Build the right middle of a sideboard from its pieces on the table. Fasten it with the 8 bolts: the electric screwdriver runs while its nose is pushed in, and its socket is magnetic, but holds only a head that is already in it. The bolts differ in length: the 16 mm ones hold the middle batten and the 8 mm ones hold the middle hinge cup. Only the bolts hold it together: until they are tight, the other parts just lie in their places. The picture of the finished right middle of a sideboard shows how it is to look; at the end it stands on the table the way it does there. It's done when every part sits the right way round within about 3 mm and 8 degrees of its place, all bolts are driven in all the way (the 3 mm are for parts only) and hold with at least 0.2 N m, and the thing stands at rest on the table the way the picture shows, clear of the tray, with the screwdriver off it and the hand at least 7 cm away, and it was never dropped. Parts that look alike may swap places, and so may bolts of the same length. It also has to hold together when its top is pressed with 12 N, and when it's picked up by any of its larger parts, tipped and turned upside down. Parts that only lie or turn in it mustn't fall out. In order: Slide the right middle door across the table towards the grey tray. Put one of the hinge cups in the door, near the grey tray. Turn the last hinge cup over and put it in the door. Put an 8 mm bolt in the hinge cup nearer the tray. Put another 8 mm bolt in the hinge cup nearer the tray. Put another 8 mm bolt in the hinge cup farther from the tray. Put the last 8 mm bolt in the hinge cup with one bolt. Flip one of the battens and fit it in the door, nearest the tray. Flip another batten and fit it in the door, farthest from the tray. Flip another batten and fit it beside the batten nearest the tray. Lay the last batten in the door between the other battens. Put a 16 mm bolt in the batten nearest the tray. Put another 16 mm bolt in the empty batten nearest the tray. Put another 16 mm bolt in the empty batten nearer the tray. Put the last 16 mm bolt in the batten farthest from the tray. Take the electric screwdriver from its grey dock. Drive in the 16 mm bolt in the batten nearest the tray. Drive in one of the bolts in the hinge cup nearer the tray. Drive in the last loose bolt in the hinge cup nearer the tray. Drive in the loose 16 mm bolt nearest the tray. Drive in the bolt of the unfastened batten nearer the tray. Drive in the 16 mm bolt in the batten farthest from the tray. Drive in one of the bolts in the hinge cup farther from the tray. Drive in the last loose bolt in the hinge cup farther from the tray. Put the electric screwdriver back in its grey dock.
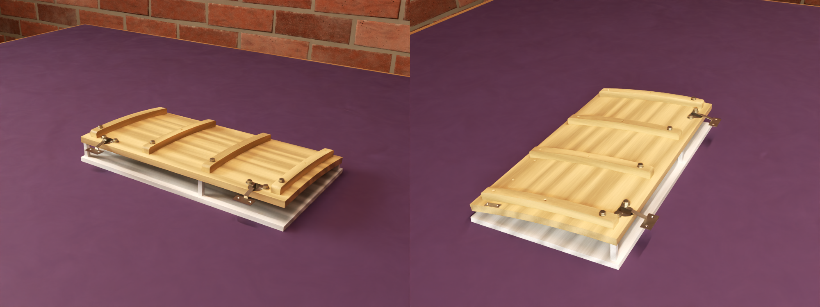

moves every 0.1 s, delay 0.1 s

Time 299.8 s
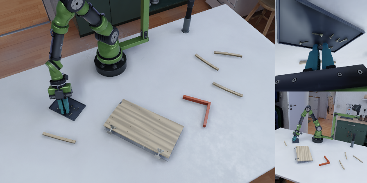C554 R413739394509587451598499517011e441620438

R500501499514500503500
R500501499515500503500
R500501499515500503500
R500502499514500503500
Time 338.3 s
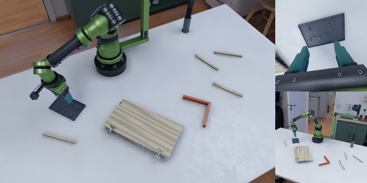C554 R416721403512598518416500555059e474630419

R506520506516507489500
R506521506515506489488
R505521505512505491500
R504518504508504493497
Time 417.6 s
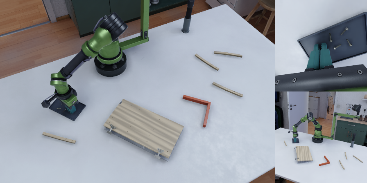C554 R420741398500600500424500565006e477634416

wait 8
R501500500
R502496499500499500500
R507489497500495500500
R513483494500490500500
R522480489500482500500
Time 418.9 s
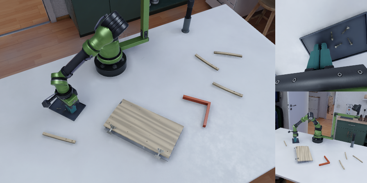C554 R422737397500600500420500560006e479631420

R530478485500475500500
R537482483499469500500
R541487482498466500500
R541490480494465501500
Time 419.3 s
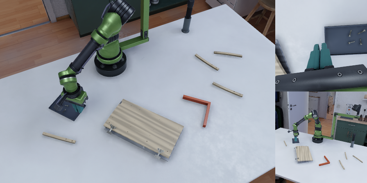C554 R436729390500600499403500523006e485624432

R541491478490465500500
R540492478486467498500
R541492478482468496500
R541493479481469494500
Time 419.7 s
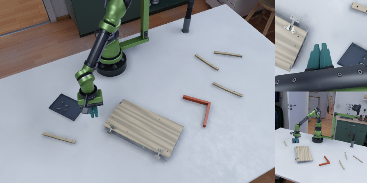C554 R454725380505598482404499471006e480617443

R541494480481469491500
R542494481482469488500
R543495482484470487500
R544495482485470484500
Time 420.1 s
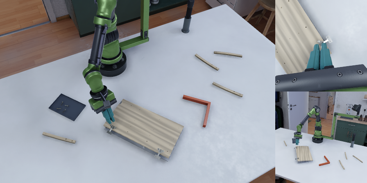C554 R473722372532588464429497430006e472616442

R544494484487470482500
R544494485489470481500
R544496486492470479500
R544498487495473478500
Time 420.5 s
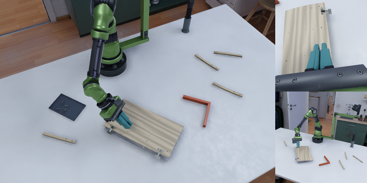C554 R493720365568568473467495406006e469624426

R543500487497476478500
R540503487499481479500
R536506488500487481500
R528508490501493484500
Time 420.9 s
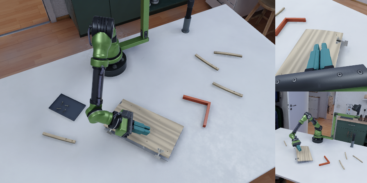C554 R512720359591542497499496400006e467640409

R519509492501498488500
R510509495501500493500
R504507497501501497500
R502503498
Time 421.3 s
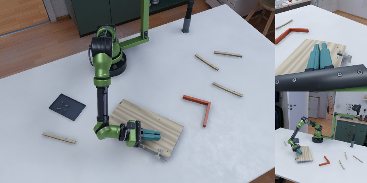C554 R519724356596527502503496400006e466648404

hold
hold
hold
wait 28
R500501497
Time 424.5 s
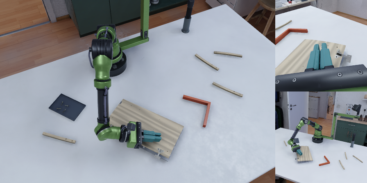C554 R519724355596527501502497400006e466648403

R500501493
R500501488
R499502484
R499503484
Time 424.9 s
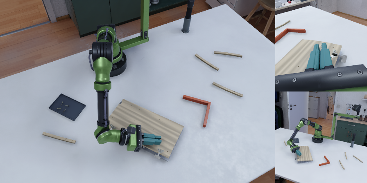C554 R519725350596527501502497400006e466652402

R500504487500500500500
R500504492
R500503497
R500502499
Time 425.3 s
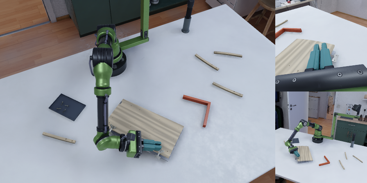C554 R519726347596527502503497400006e466655400

R500501500
hold
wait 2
R500500500499499500500
R500500500497499499500
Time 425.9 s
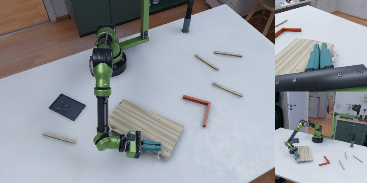C554 R519727346596527502503497400006e466655400

R500501500
R500502500499500499500
R500502500
R500502500
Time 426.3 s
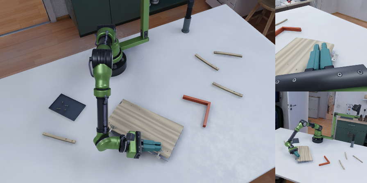C554 R519727347597526502503494400006e466656399

hold
hold
hold
hold
Re491500500
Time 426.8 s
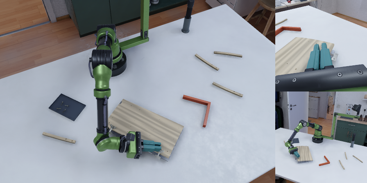C554 R519728347597526502503494400006e466656399

R500501500
hold
R500501500
R500501500
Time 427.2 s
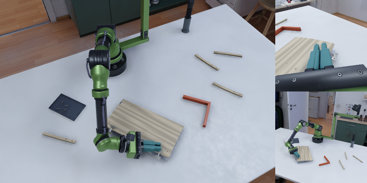C554 R519728347597526502503494400006e463657399

hold
hold
hold
hold
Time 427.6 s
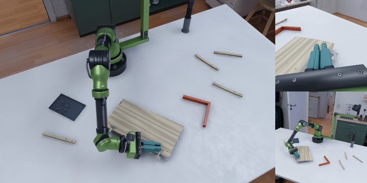C554 R519728346597526502503494400006e463657399

R500501500
hold
R500501500
R501501500
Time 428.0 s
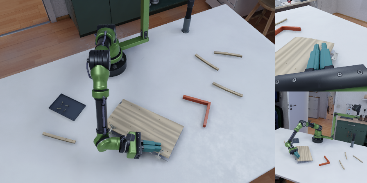C554 R519728347597526502503494400006e463657399

R501501499
hold
R499501499
hold
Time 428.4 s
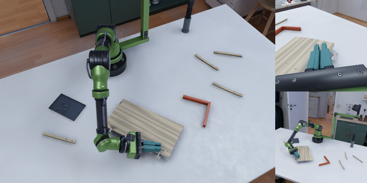C554 R519728347597526502504494400006e463657399

R499501500
R499501501
R500501501
hold
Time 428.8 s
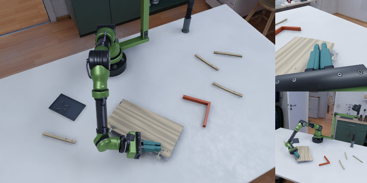C554 R519728347597525501503493400006e463657399

R500501500
hold
hold
hold
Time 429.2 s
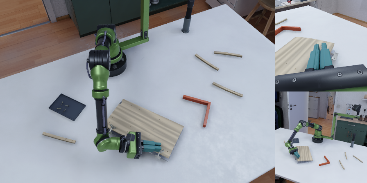C554 R519728347597525502503494400006e463657399

hold
hold
hold
hold
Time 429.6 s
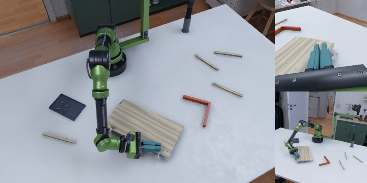C554 R519728347597525502503494400006e463657399

R500501500500500501514
R500501500500500501505
hold
hold
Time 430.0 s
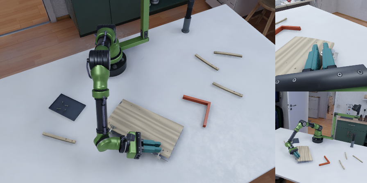C554 R519729347596526502503494400014e463657399

R500499499
hold
R500499500
R500497500
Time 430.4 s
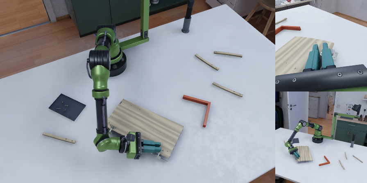C554 R519728346596526502503494400011e463657399

R500493500500500500515
R500492500
R500493500
hold
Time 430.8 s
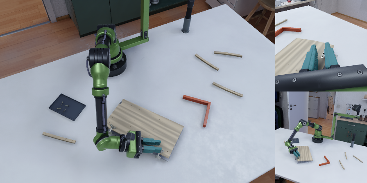C554 R519725346596526501503494400026e464655400

hold
hold
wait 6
Re484501499
hold
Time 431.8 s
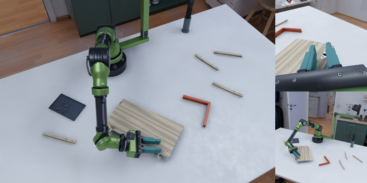C554 R519725347596526502503494400026e461655400

hold
hold
hold
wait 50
R499499501500500501500
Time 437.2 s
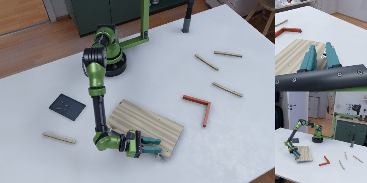C554 R519725346596526502503494400026e460655400

R495496501499499504500
R490493502498497509503
R482491504496494514500
R474490505495491517506
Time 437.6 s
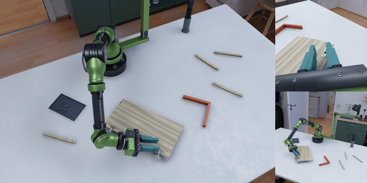C554 R514723348592539505509491401026e461649403

R466490507495485520500
R461491509494478521503
R460493510492473520500
R460496509491469518500
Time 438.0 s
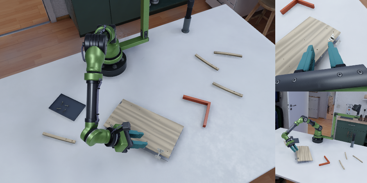C554 R498719351571566525541489410035e461644406

R461498507489467517500
R462500506487467516505
R463500505485467515500
R463500504484467514500
